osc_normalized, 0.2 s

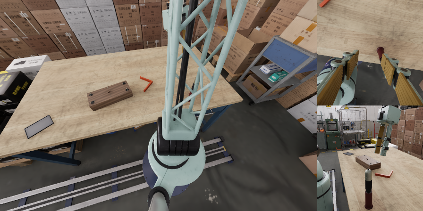R 218 -430 293, -25 11 -96, -64 -76 8, 62. Base. Camera 16 148 668, 29 -49 -82, -86 -51 0

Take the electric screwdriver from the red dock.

[-0.242, -0.015, 0.010, -0.050, -0.080, -0.217, 0.29, 0.000, 0.000, 0.000]
